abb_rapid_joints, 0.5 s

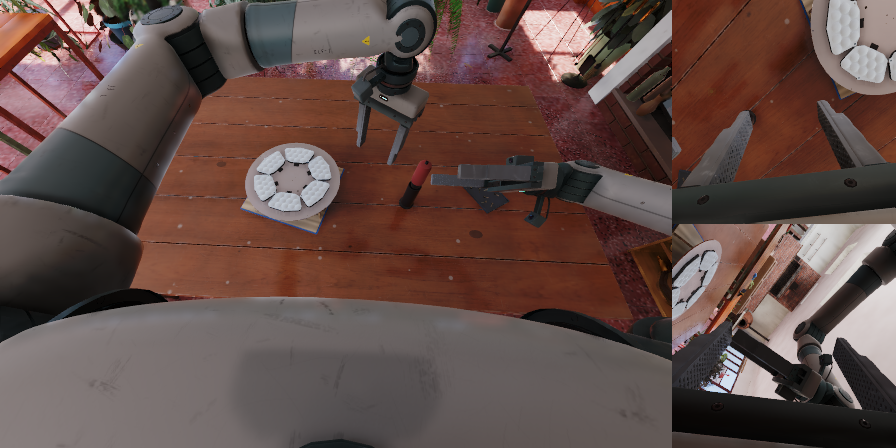R joints 50 77 -79 114 -3 53 122, 431 -219 300, 0 100 1, -50 0 87, 120. L joints 85 6 -83 98 -95 99 56, 531 -77 264, 1 2 -100, 58 82 3, 78. Torso joints 761. Base. Camera 116 0 705, 43 2 -90, 5 -100 0
T_ROB_R: MoveAbsJ [49.6,76.9,-79.1,113.8,-2.6,53.3,121.6], vmax, fine, tool0;
T_ROB_R: g_MoveTo 119.8;
T_ROB_L: MoveAbsJ [85.2,6.4,-82.9,98.2,-94.8,98.5,56.0], vmax, fine, tool0;
T_ROB_L: g_MoveTo 77.7;
Set_torso [761.4];
Set_base [0.0,0.0,0.0];

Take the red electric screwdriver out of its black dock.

T_ROB_R: MoveAbsJ [49.8,76.8,-79.2,114.2,-2.9,52.6,121.9], vmax, fine, tool0;
T_ROB_L: MoveAbsJ [85.1,6.9,-82.8,98.8,-94.8,98.4,56.0], vmax, fine, tool0;
Set_base [-1.0,-97.0,0.1];
